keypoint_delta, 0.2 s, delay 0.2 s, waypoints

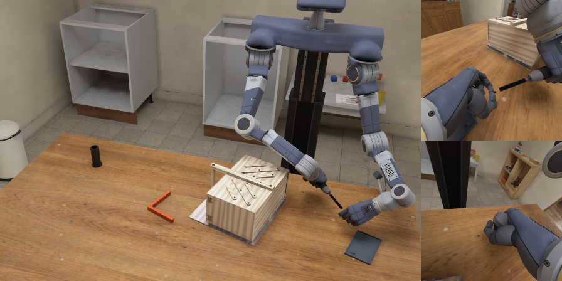R 434 1168 1509, -14 96 26, 81 -4 58, 0, tips 35 64 103, 20 38 67, 5 37 67, -9 33 63, -22 31 60. L 539 1166 1323, -31 78 55, 87 0 49, 0, tips 18 -39 106, 20 -52 108, 6 -45 64, -10 -42 57, -21 -41 52. Base. Camera 1230, 1 53 85, 100 -2 0

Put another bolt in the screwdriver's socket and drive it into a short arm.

R500499501500500498500500498t499500500i501507492m499508493r499510490l500508486 L491497498522498509512500508t500496498i500503499m500500500r500500500l500500500 B500500500
